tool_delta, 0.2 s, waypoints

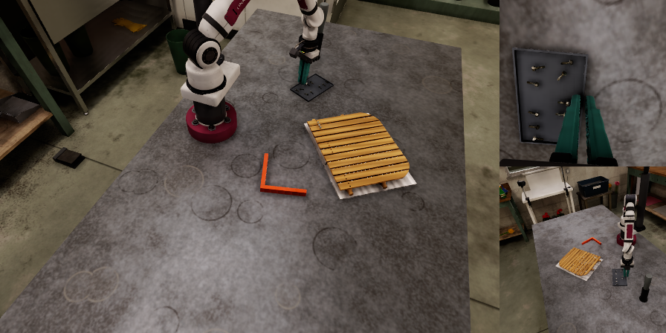R 206 730 988, 0 100 0, -66 0 75, 8. Camera 745, 0 79 61, 100 0 0

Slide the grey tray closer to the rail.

R501498492499501503501
